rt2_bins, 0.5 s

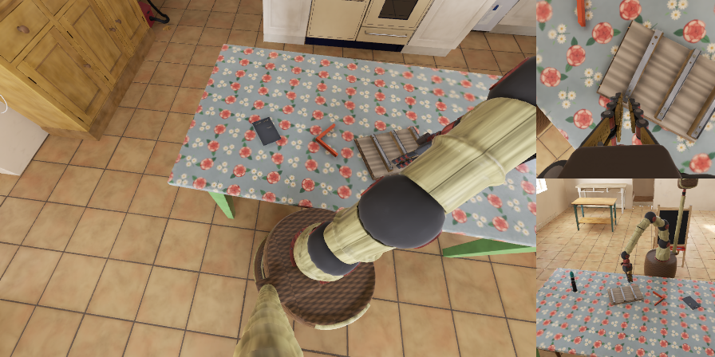R 253 -487 858, 16 11 -98, 41 -91 -3, 11. Base. Camera 29 167 1623, 39 -13 -91, -31 -95 0

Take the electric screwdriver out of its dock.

0 129 128 135 128 128 128 234 128 128 128
